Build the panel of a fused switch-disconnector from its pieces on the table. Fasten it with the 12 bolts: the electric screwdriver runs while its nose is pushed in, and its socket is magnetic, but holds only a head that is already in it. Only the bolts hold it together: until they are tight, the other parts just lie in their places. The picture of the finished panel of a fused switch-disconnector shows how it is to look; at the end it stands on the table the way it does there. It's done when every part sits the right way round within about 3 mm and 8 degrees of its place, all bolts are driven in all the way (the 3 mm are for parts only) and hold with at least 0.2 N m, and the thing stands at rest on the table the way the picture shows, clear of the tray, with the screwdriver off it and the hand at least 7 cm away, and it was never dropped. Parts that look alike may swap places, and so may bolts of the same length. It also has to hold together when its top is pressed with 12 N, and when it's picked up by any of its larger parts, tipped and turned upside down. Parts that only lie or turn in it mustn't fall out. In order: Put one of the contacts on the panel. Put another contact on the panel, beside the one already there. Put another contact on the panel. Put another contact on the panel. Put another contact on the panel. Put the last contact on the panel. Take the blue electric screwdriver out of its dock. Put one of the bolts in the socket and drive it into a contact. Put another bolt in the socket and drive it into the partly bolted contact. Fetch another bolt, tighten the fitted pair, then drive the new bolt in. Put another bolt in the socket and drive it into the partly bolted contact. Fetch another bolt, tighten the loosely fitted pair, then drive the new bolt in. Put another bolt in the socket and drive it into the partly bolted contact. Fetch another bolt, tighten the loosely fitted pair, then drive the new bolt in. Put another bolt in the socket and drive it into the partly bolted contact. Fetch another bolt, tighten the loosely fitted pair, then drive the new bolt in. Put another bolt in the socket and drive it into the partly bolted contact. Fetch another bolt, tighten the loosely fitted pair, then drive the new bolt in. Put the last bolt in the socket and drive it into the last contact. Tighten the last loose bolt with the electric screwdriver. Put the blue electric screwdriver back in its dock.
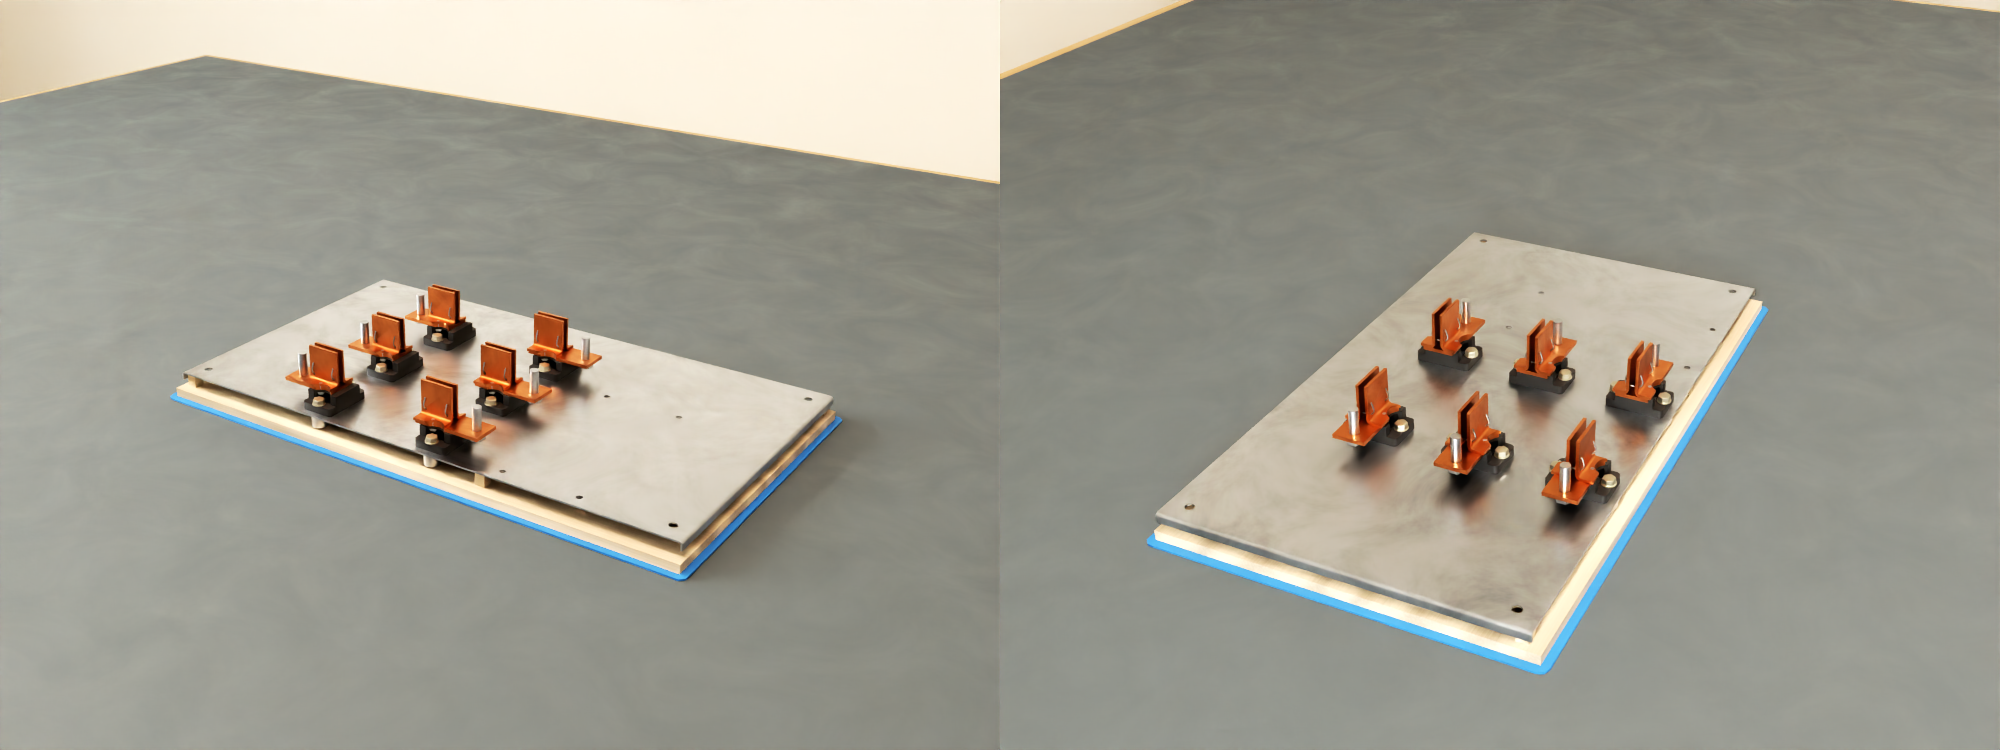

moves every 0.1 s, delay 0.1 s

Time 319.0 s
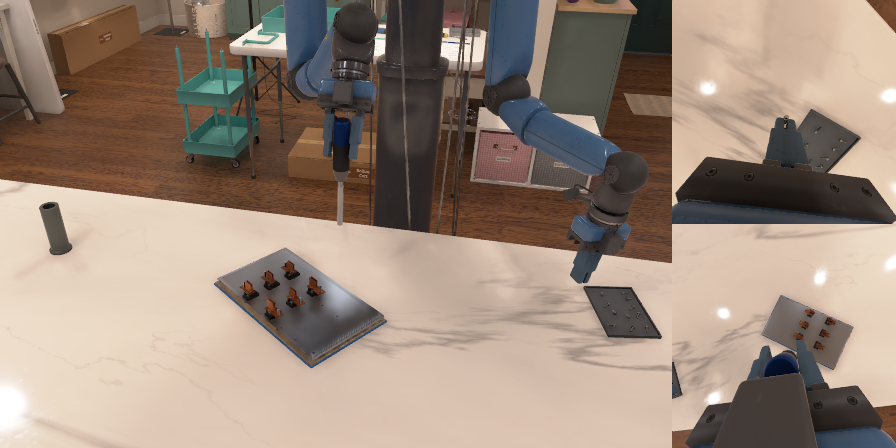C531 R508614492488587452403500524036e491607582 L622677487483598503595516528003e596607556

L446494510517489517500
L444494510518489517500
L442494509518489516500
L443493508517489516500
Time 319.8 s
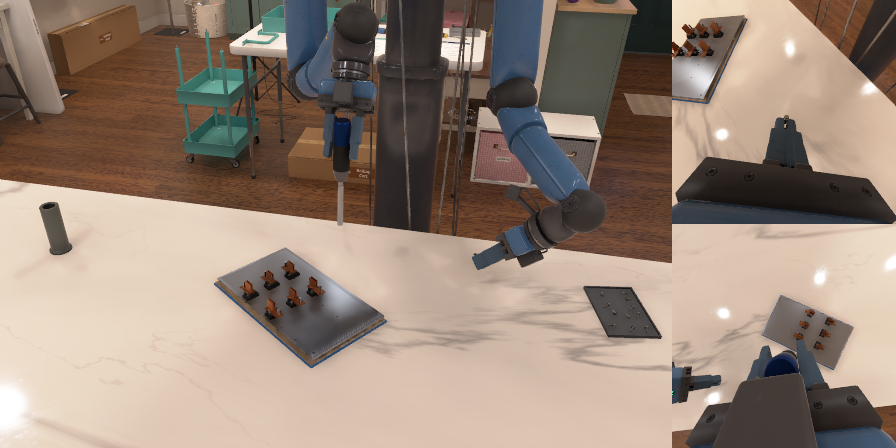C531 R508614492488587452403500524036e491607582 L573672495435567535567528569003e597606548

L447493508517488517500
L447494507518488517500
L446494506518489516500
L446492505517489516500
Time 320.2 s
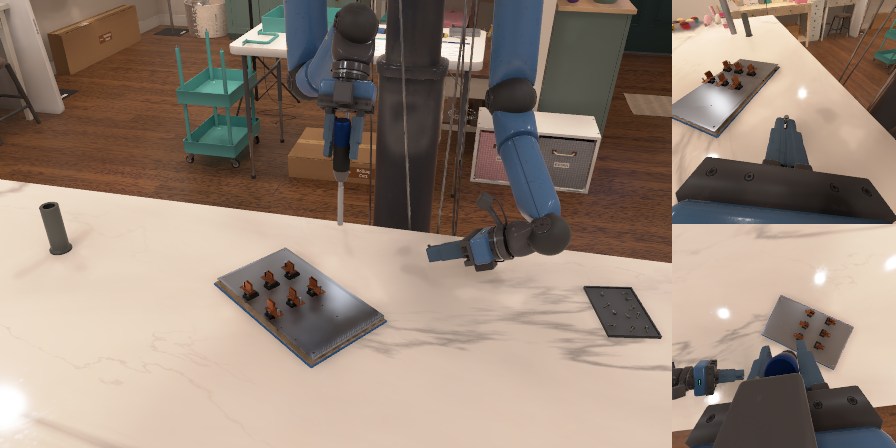C531 R508614492488587452403500524036e491607582 L550669498416539537547521586003e595606546

L448492505517488515500
L454494503515489513500
L463495503512491511500
L474496502509493508500
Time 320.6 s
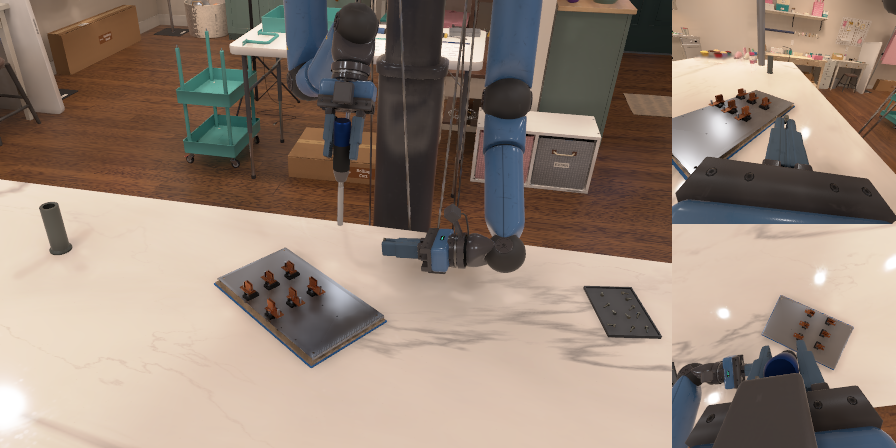C531 R508614492488587452403499524036e491607582 L530666500406514531532508594003e592605541

L483498500506495506500
hold
L498500500
hold
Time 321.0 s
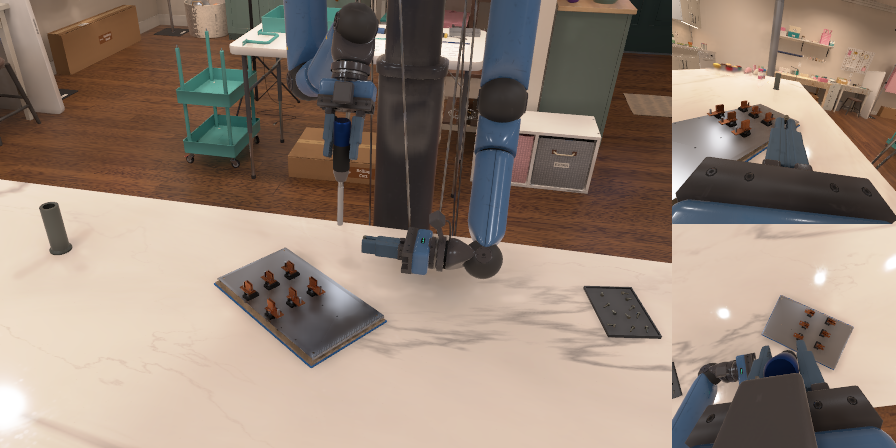C531 R508614492488587452403500524036e491607582 L519665501403500524524500597003e589604537

hold
hold
hold
hold
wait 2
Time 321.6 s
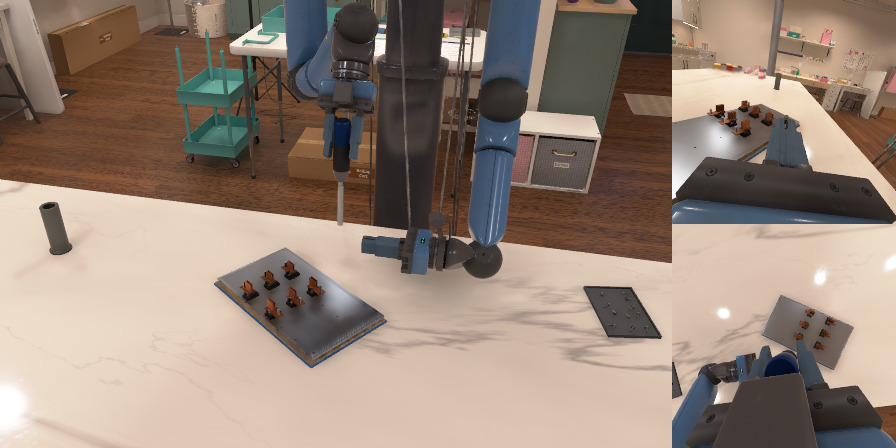C531 R508614492488587452403500524036e491607582 L519665501403500523523500597003e589604537

hold
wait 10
R504500503
R511501507499500499500
R518502511
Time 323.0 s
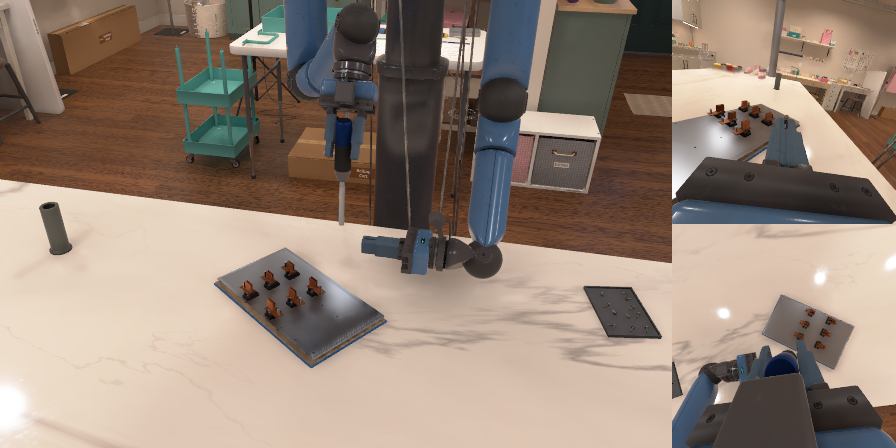C531 R509614492488587452403500524036e491607583 L519665501403500523523500597003e589604537

R523504512499500499500
R521504510
R516503507
R509502504
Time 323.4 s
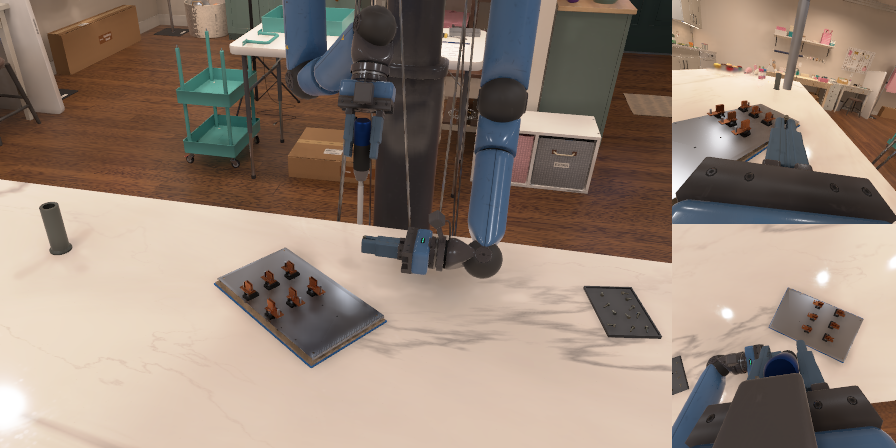C531 R518616497489586450403501524036e490607585 L519665501403500523523500597003e589604537

hold
hold
R500499501
hold
hold
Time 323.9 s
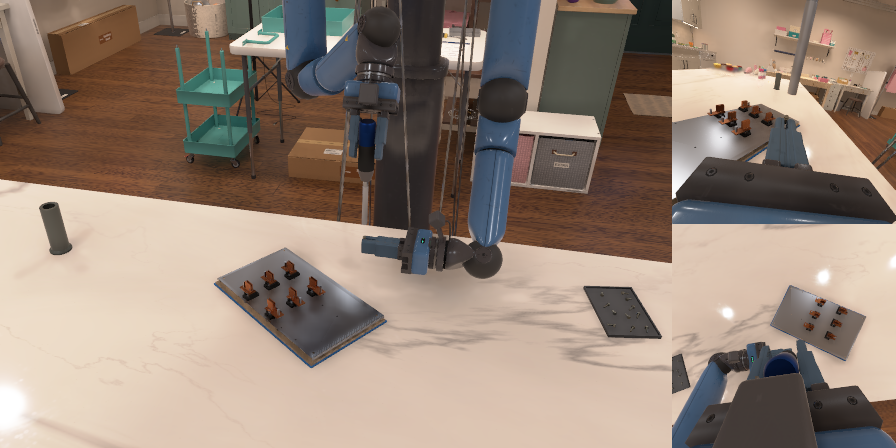C531 R519616497489586450403501524036e490607585 L519665501403500523523500597003e589604537

hold
hold
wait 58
L500500500500500498500
L500500500499500496500
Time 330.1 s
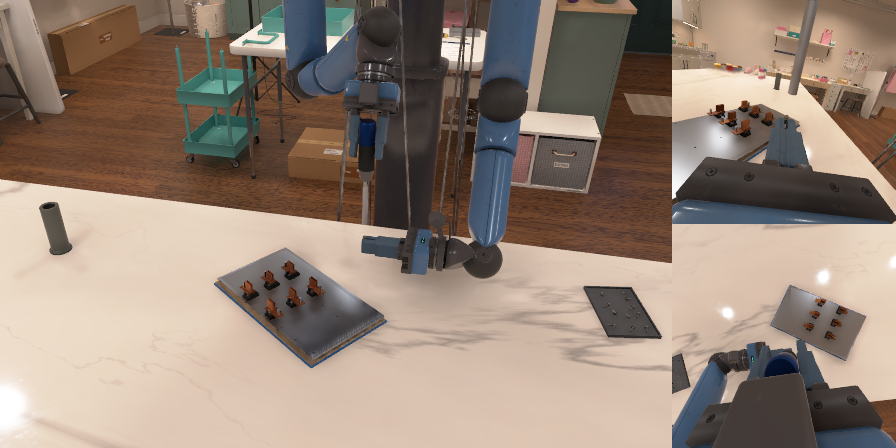C531 R519616497489586450403501524036e490607585 L519665501403500523523500597003e589604537

L500500501498500493500
L501500501498500491500
L501499501497500489500
L501499500497500488500
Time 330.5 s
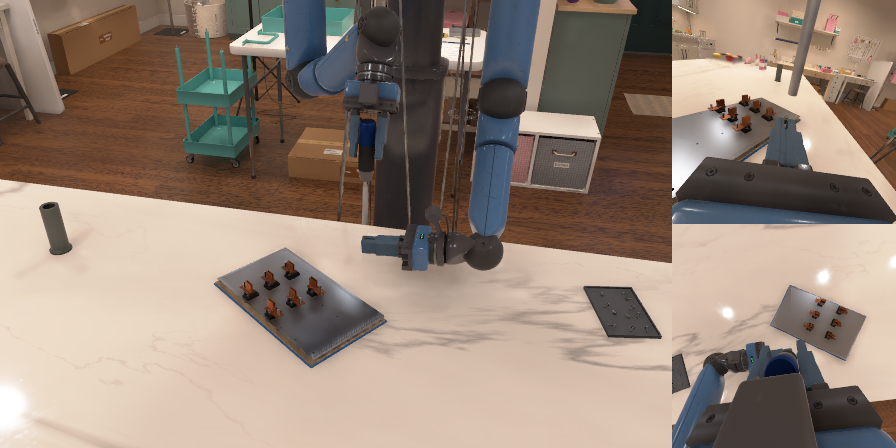C531 R519616497489586450403501524036e490607585 L519665501403509523523500597003e591606545

L502499501497500487500
L502499500497500487500
L502500500497500489500
L502500500497500491500
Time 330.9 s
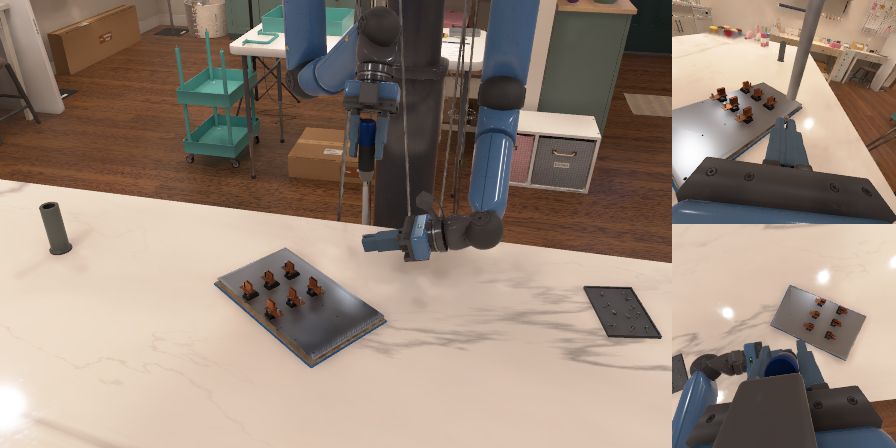C531 R519616497489586450403501524036e490607585 L520665501407530522523500597003e593607554

L501500500498500493500
L501500500499500495500
hold
hold
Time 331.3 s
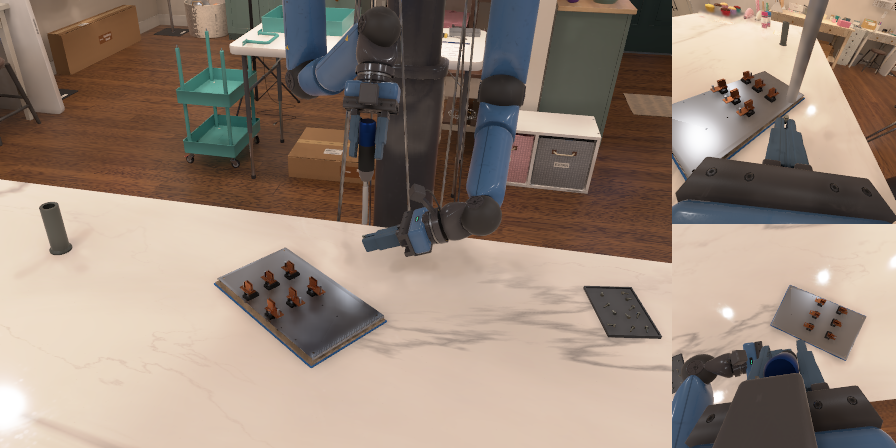C531 R519616497489586450403501524036e490607585 L521665501411541521523500597003e594607558

hold
hold
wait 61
R500502500
R501509500
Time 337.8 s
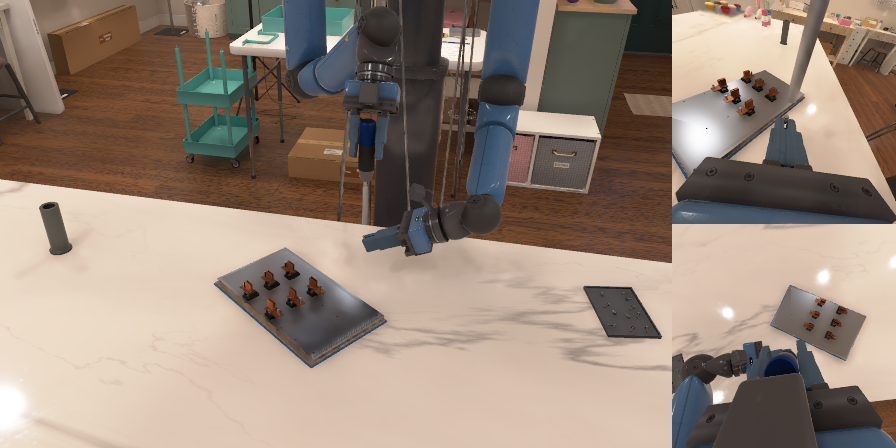C531 R519617497489586450403501524036e490607585 L521665501411541521523500597003e594607558

R501513501
R501512501
R501508500
R500505501 L500499500
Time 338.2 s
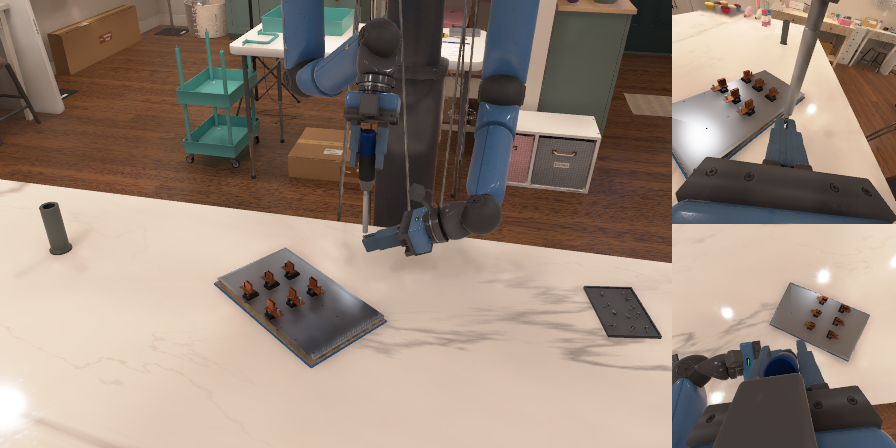C531 R520622497489586450403501524036e489607587 L521665501411541521523500597003e594607558

R500504501
R500503500
R500502500 L500500501501500503500
R500502500 L499499501502500510500
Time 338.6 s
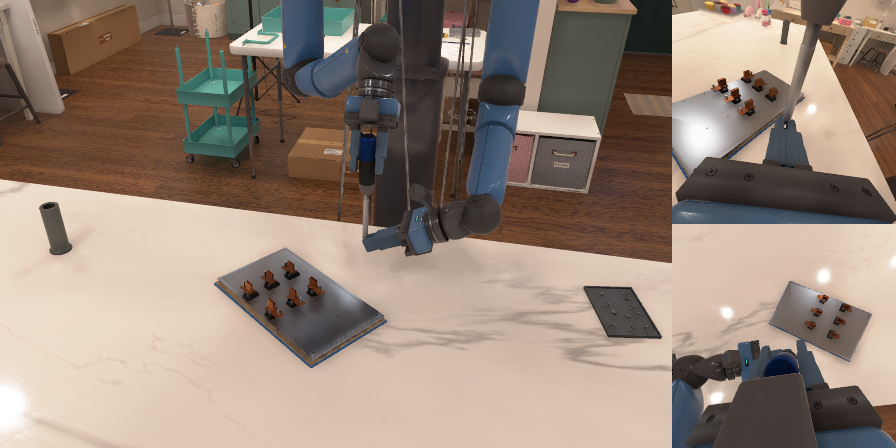C531 R520624497489586450403501524036e488607588 L521665501411541521523500597003e594607558

L498499500504500516500
R500501500 L498499500505500518500
L498499500505500518500
L498498501504500517500
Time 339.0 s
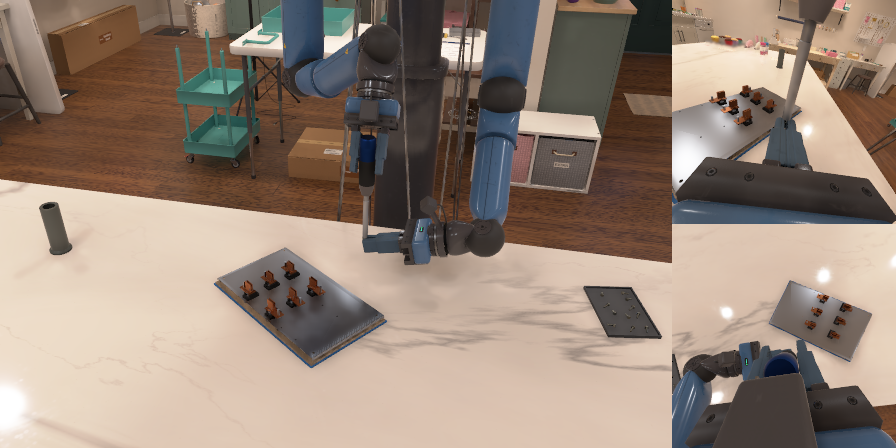C531 R520624497489586451403501524036e488607588 L520665501405521523523500597003e592606551

L498498500503500515500
L499498500502500508500
hold
hold
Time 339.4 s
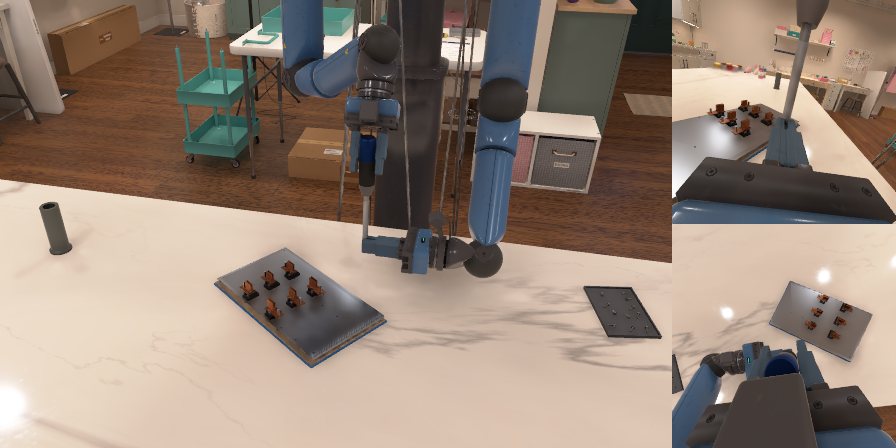C531 R520624497489586450403501524036e488607589 L519665501403501523523500597003e589604538

R500501501
hold
hold
hold
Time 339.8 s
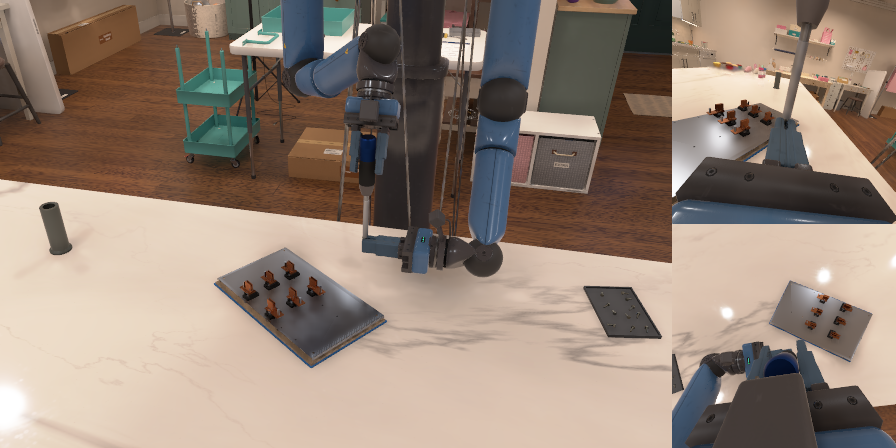C531 R520624498489586450403501524036e488607589 L519665501403501523523500597003e589604539

hold
L500498500500500501500
hold
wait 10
R499499500
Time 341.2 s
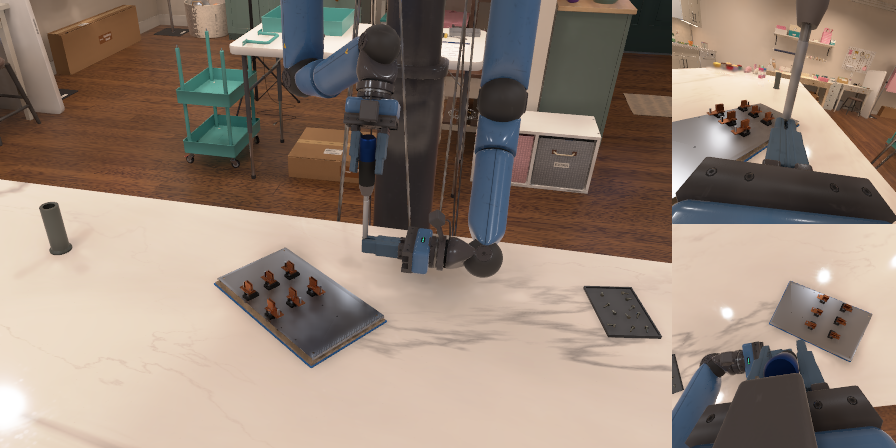C531 R520624497489586450403501524036e488607589 L519665501403501523523500597003e589604538

R499497500
R499497500
R499498500
R499499501
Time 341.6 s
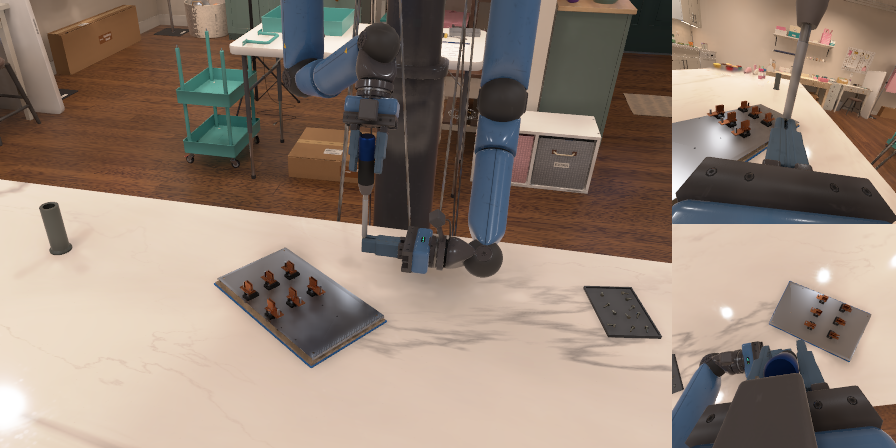C531 R519624497489586451403501524036e488607588 L519665501403500523523500597003e589604538

R500501501
R500502501
R500504501
R500505501
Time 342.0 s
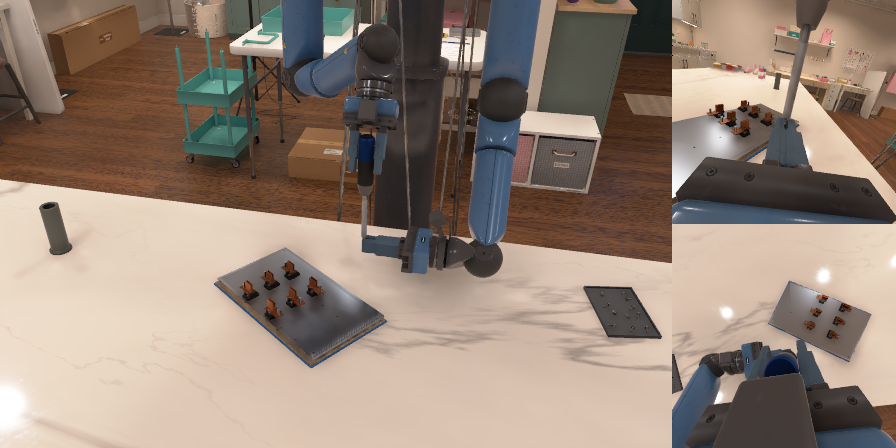C531 R519624498489586450403501524036e488607589 L519665501403501523523500597003e589604538

R500505500
R499505500 L500498500
hold
hold
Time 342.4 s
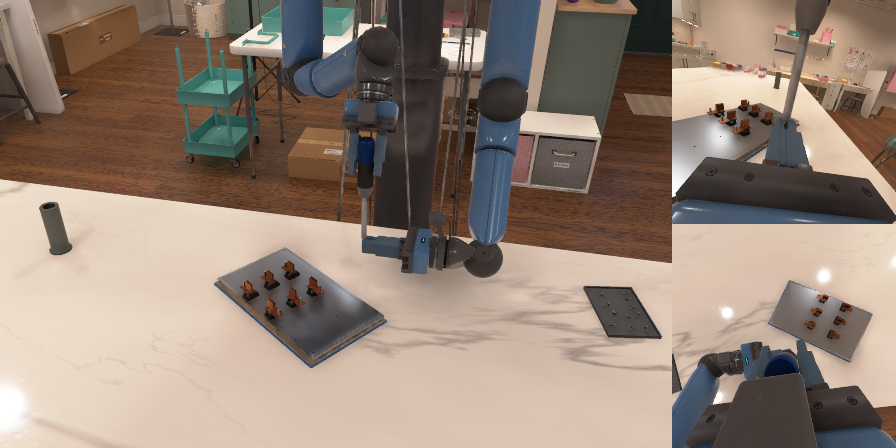C531 R519625498489586450403502524036e488607589 L519665501403501523523500597003e589604538

R500503501
hold
hold
R500499500 L500500500500500500500
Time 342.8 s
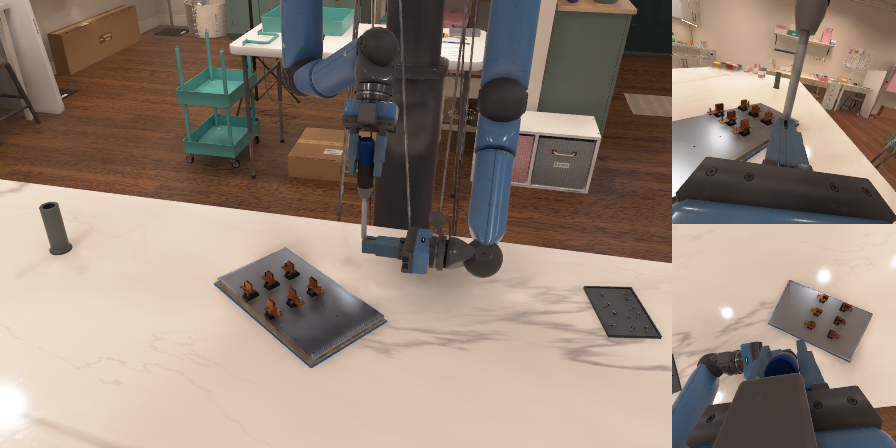C531 R519625498489586450403501524036e488607590 L519665501403501523523500597003e589604538

L500500500
hold
hold
hold
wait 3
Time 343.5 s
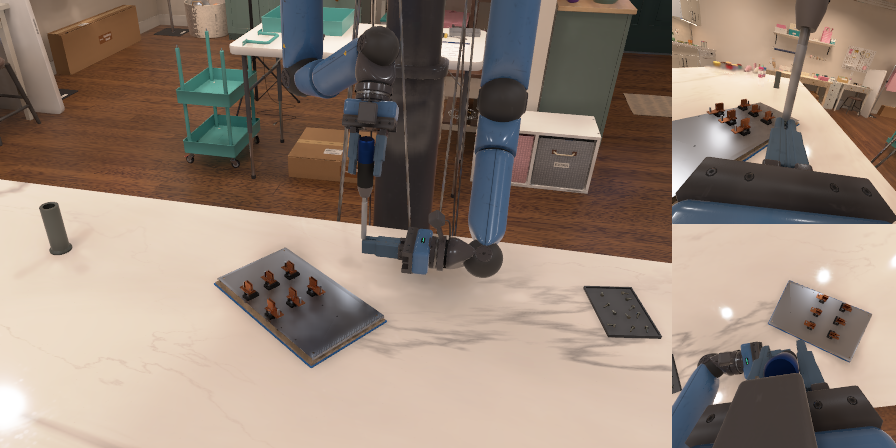C531 R519625498489586450403501524036e488607589 L519665501403502523523500597003e589604538

R500500501 L500498500
L500496500500500501500
R499499501
R499497501
R500498500 L500498500501500501500
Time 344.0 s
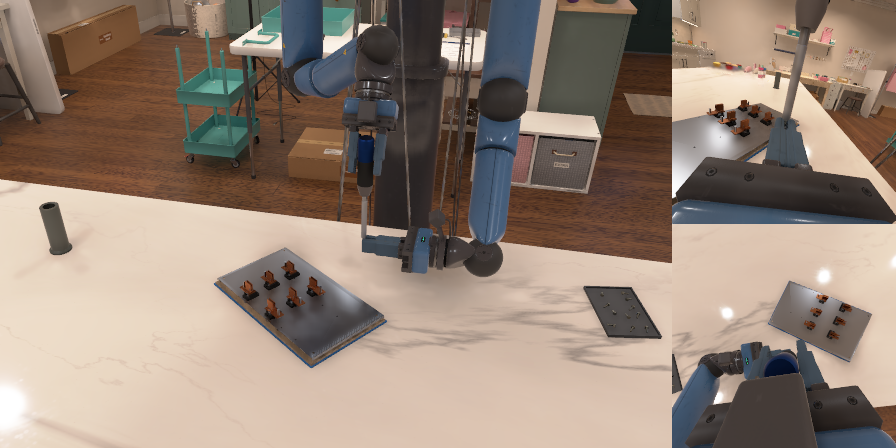C531 R519624498489586450403502524036e488607589 L519665501403501524524500597003e589604539

hold
hold
hold
hold
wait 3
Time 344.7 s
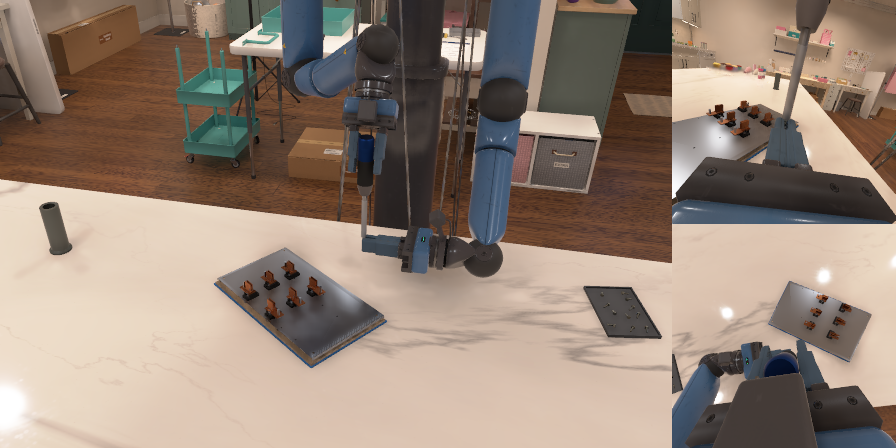C531 R519624498489586450403501524036e488607589 L519665501403500524524499597003e589604538

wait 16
L500500500500500500511
hold
hold
hold
hold
hold
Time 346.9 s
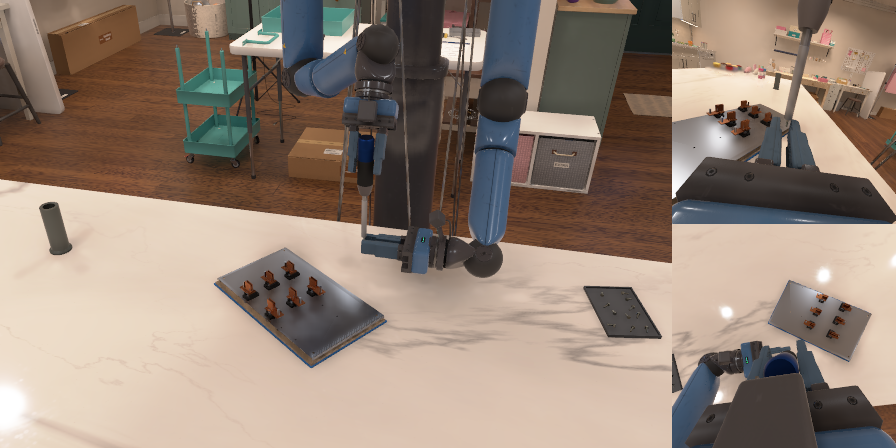C531 R519624498489586451403501524036e488607589 L519665501403500524524499597014e589604538

L500500501
hold
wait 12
R500498501
R499492501
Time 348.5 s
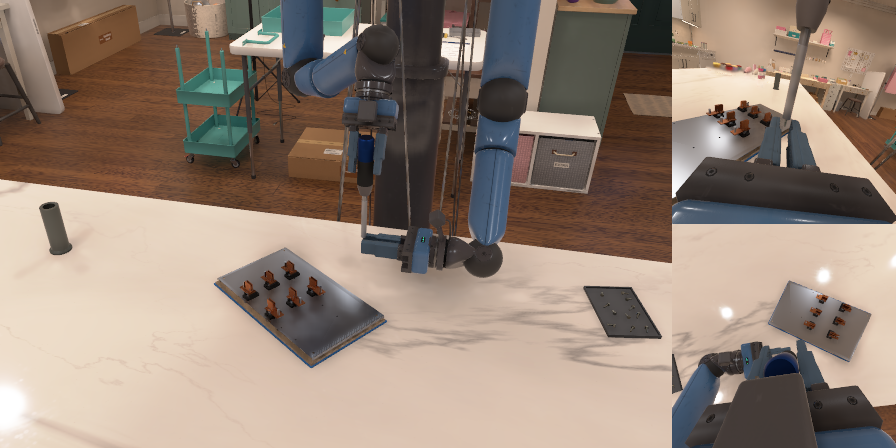C531 R519624498489586450403501524036e488607589 L519665501403500524524499597014e589604538

R497486500
R486491501
R472501501 L501500500
R460509502 L508500498
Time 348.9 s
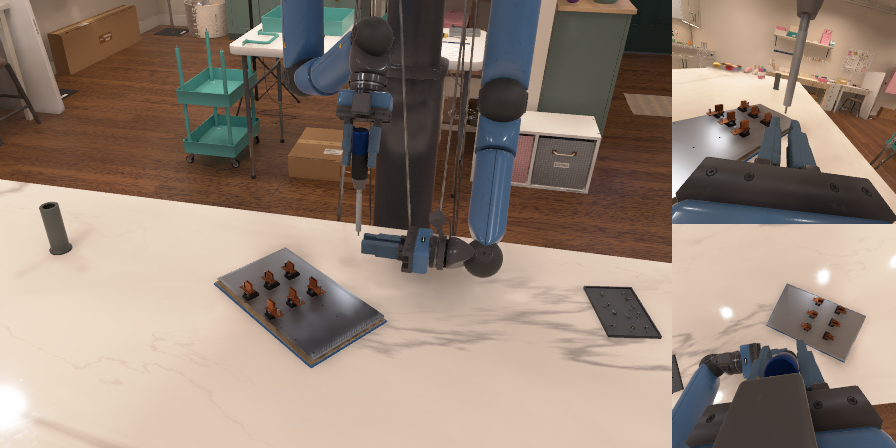C531 R515621498489586451403501524036e488607589 L519665501403500524524499597014e589604538

R454514503 L517500496500499500497
R454515504 L528503495503496495509
R458514504 L538505494506493488500
R468512503 L546506494509490483500
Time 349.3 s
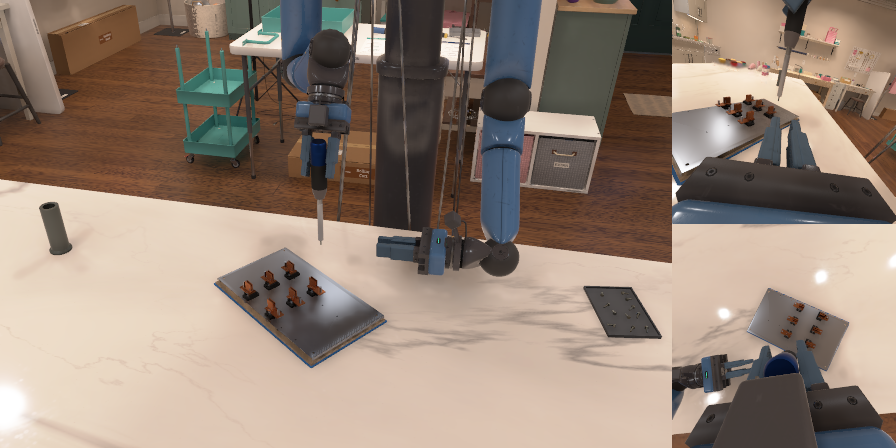C531 R495627499490586451403502523036e486606600 L529666499402505520519495598014e592605541

R478511502 L550506494511487480500
R485511501 L552507493512485477497
R491511500 L552508493513485476497
R495511500 L553508493513485476500
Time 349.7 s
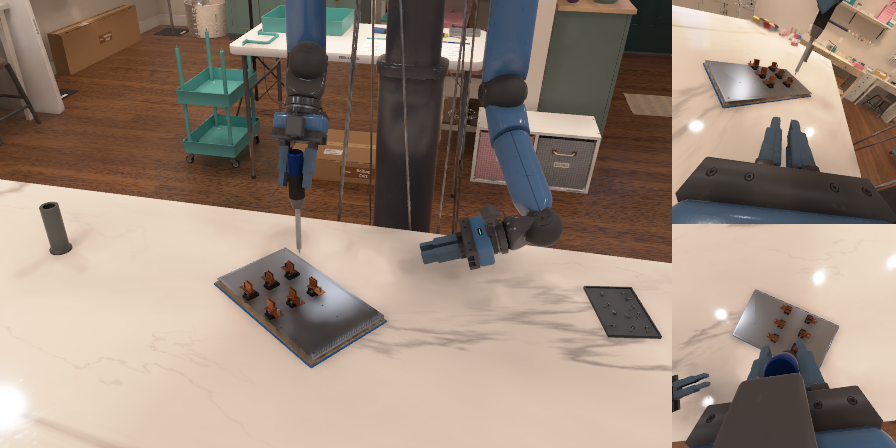C531 R486633499489586450403501524036e489605605 L551669496406534503495476597013e595607559

R498511500 L554508494513485476500
R500507500 L556507494513485476496
L558507495513485476500
L559506496514485476500
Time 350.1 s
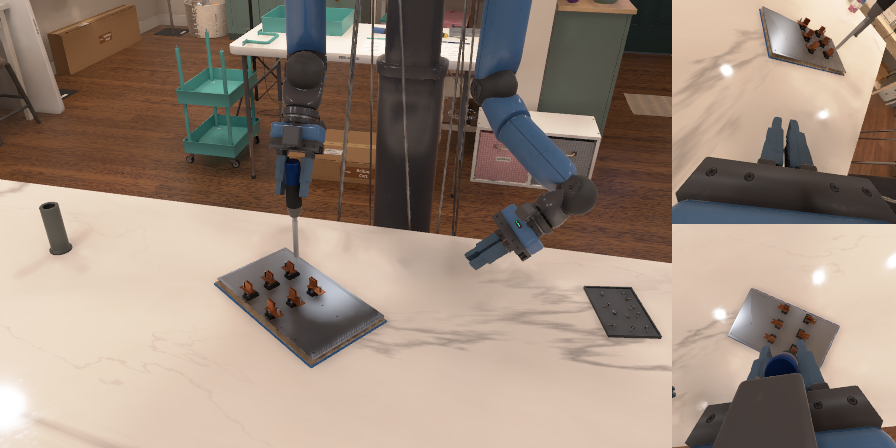C531 R485637499489586450403501524036e489605606 L575672493424565493463466586010e592607567

L558506497514485475500
L557505497513485475503
L557504497513485475500
L558504496513485475500
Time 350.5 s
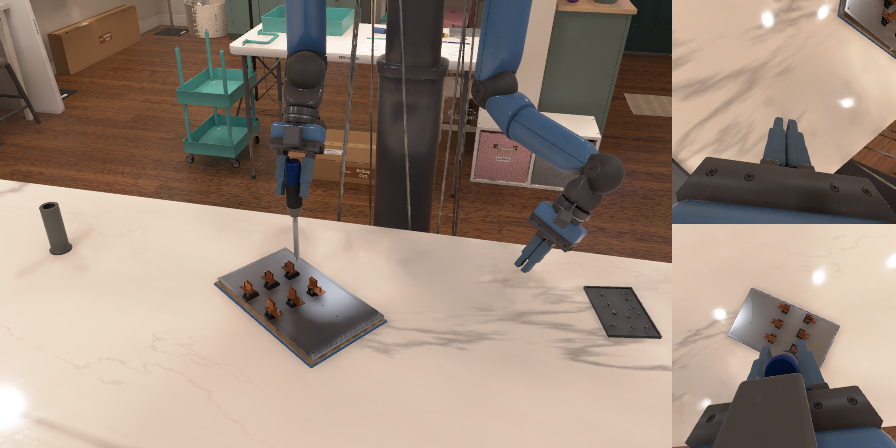C531 R485637499489586450403501524036e489605606 L601674492453588495433469567006e592607565

L558505496513485475500
L559504497513485475500
L559503499513486476500
L549504500511488480500
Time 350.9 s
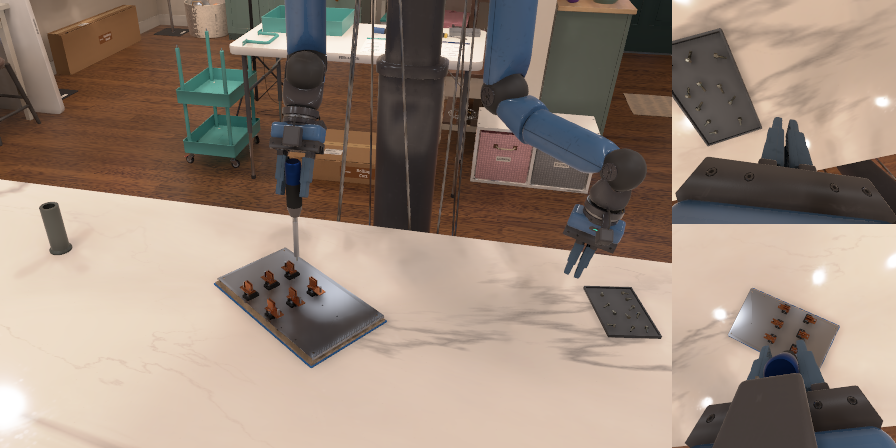C531 R485637499489586450403501524036e489605606 L623676491484599505413483547008e595607558

L536507500508491484500
L521511499505495490500
L508513499503498495500
L502509500
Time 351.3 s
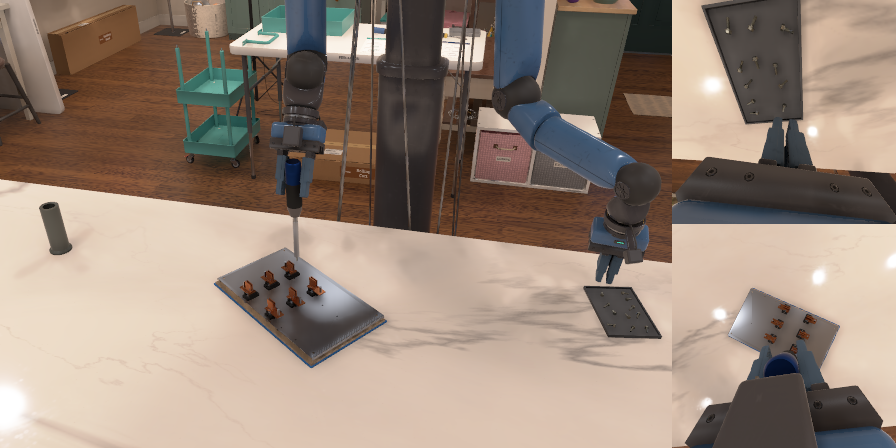C531 R485637499489586450403501524036e489605606 L640680491505598517406499533008e599606551

hold
L500500500
hold
hold
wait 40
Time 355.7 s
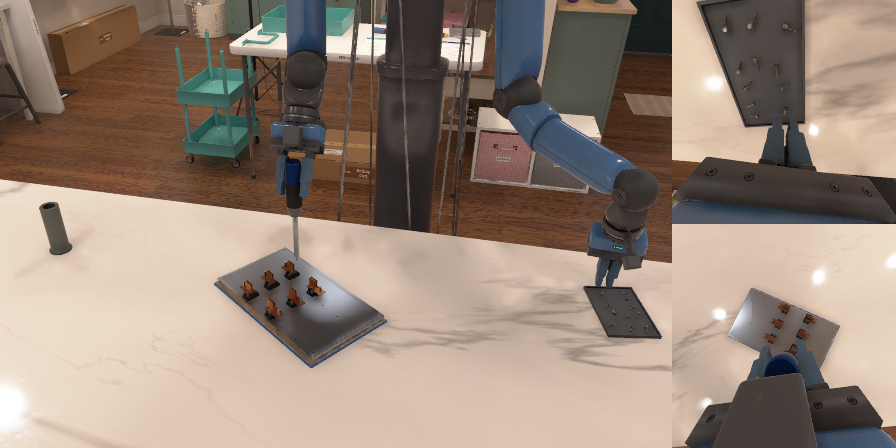C531 R485637499489586450403501524036e489605606 L640682491506598518406500533008e600606550

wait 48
R499501501 L500503500
R498504501 L501505500
R499506501 L501505499
R500506501 L501505499
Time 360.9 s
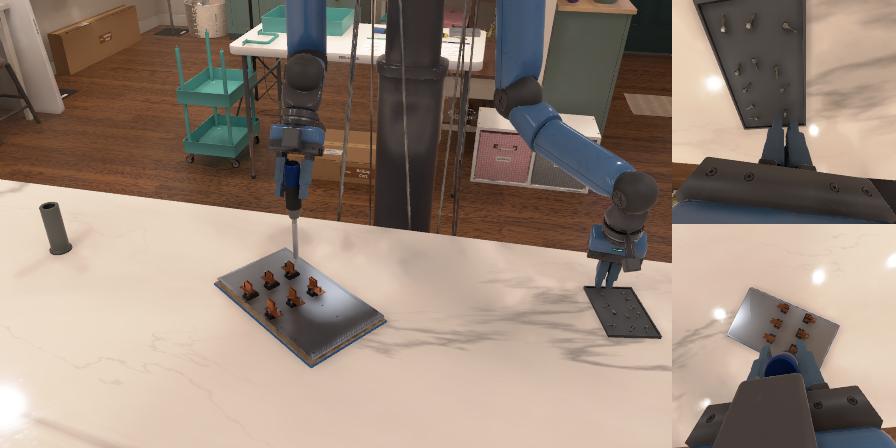C531 R485638499489586450403501524036e489605606 L640683491506598518406500533008e600606549

R500506501 L500504500
R499506501 L500503501
R499505500 L500503501
R500504500 L500503500
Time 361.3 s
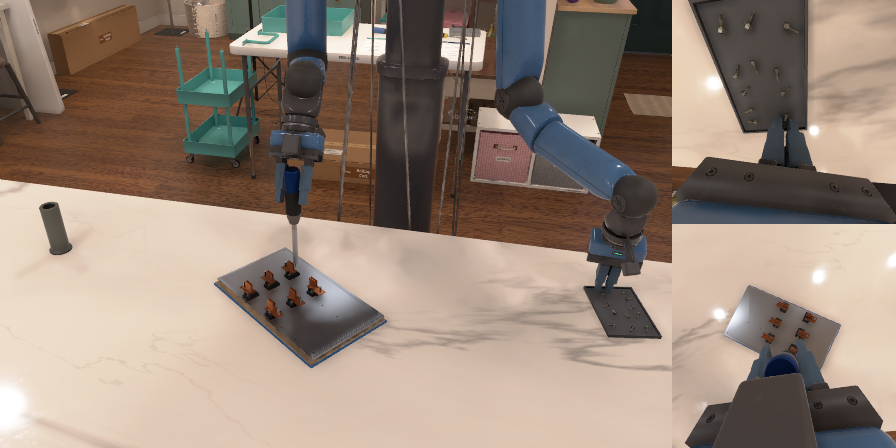C531 R484641499489586450403501524036e489604607 L640685491506598518406500533008e600606549

R501503501 L500502500
L500502500
R500500500 L500502500
L500502500
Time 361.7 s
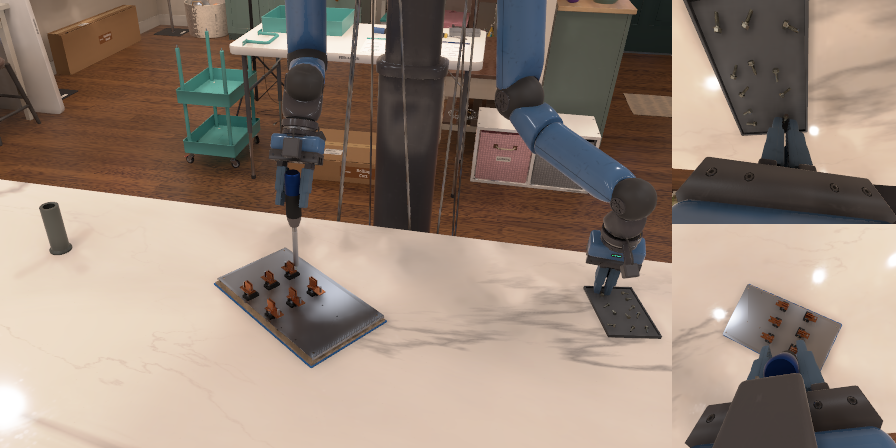C531 R485643499489586450403501524036e489604608 L640686491506598518406500533008e601606548

hold
R500500500 L500501500
hold
R501500500
hold
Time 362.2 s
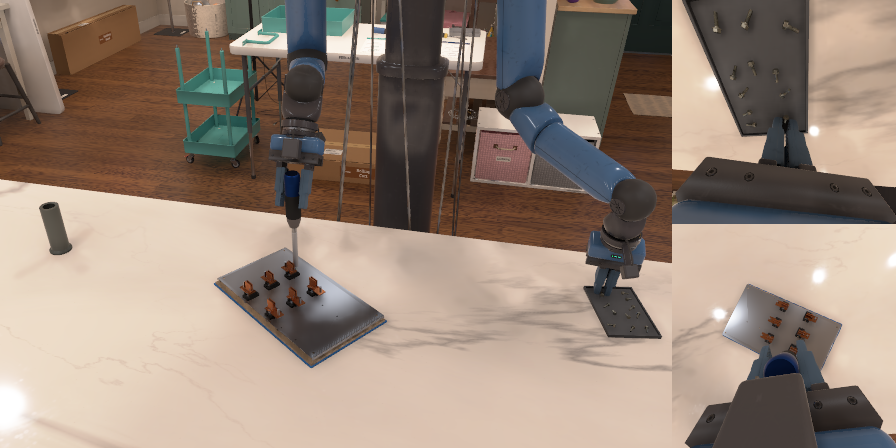C531 R484643499489586450403501524036e489604607 L640687491506598518406500533008e601606548

R501499501
hold
R499499501
hold
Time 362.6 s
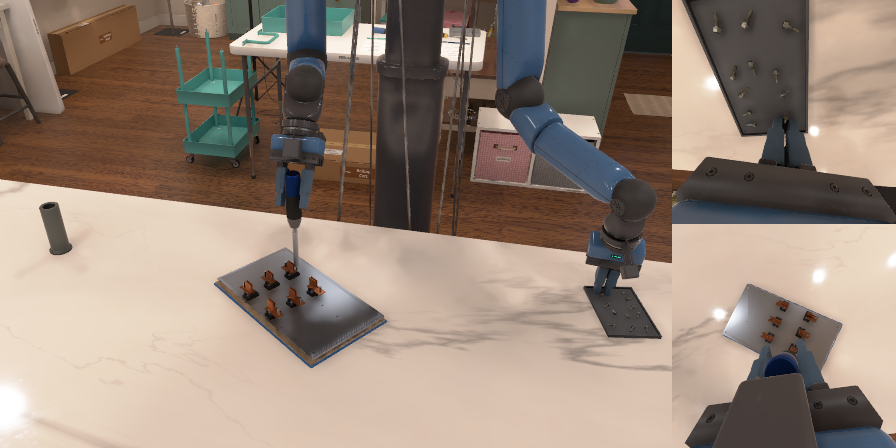C531 R485643499489586450403501524036e489604608 L640687491506598518406500533008e601606548

R499499500
hold
R501499499
R502499499
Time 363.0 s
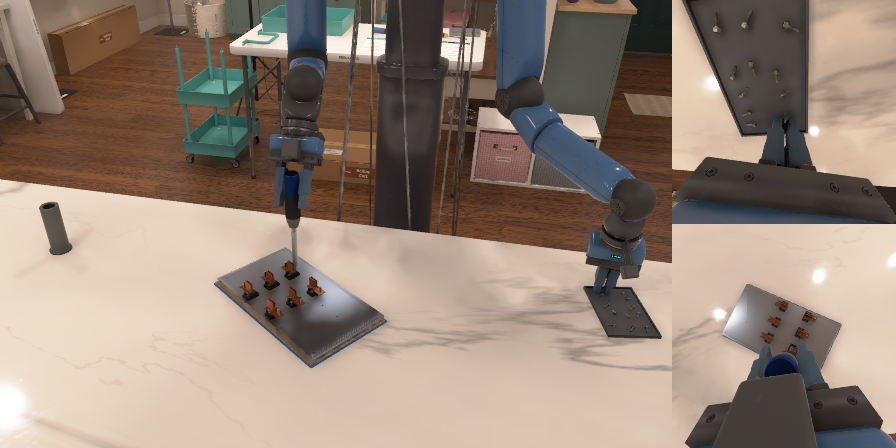C531 R484643499489586450403501524036e489604608 L640687491506598518406500533008e601606548

R502500499
hold
R500500501
R499500501
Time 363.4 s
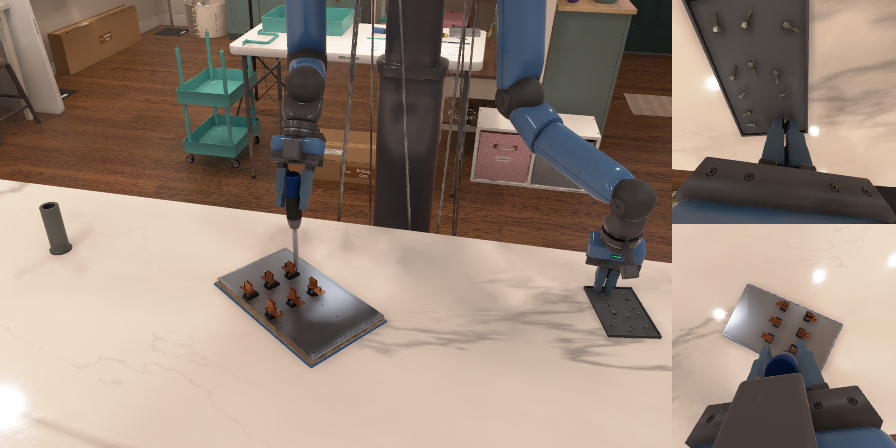C531 R485643499489586450403501524036e489604607 L640687491506598518406500533008e601606548

R500501500
hold
hold
hold
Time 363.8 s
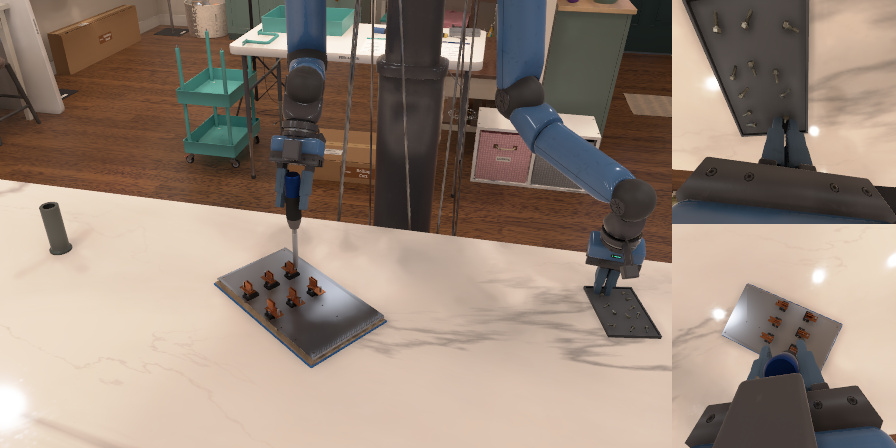C531 R485644499489586450403501524036e489604607 L640687491506598518406500533008e601606548

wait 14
R500501499
hold
hold
R500502500
hold
hold
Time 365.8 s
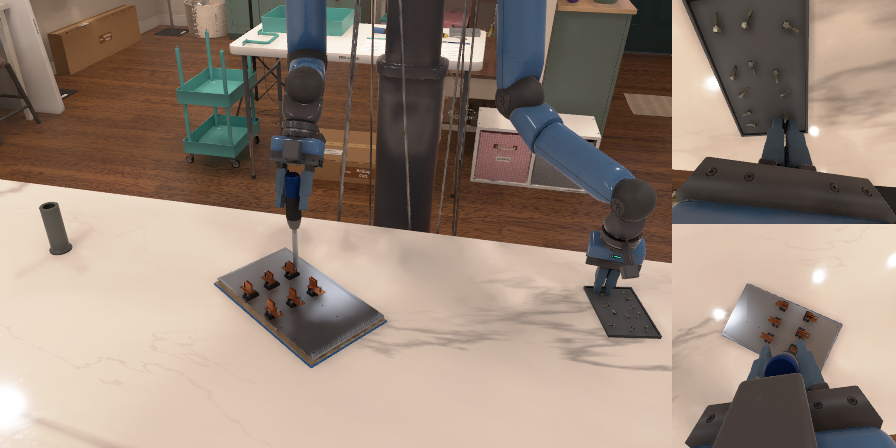C531 R485644499489586450403501524036e489604607 L640687491506598518406500533008e601606548

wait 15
R501500499
hold
R500500499500500499500
hold
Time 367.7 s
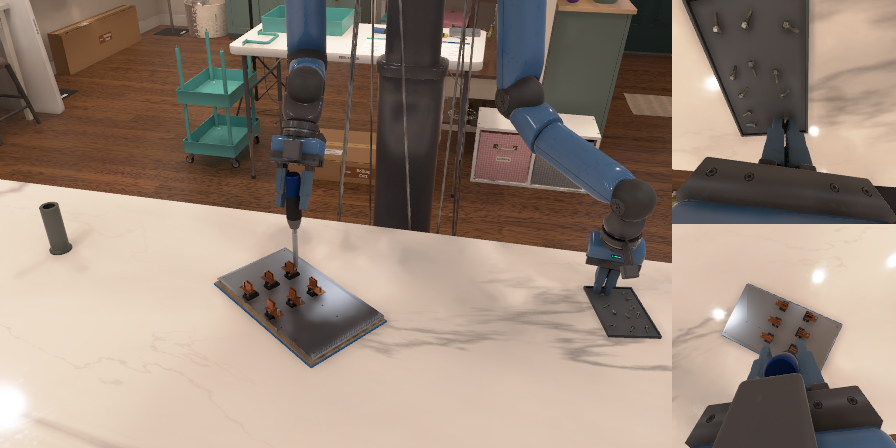C531 R485644499489586450403501524036e489604607 L640687491506598518406500533008e601606548

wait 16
L500502500500500500497
R501500500
hold
R501499499 L500502500500500500509
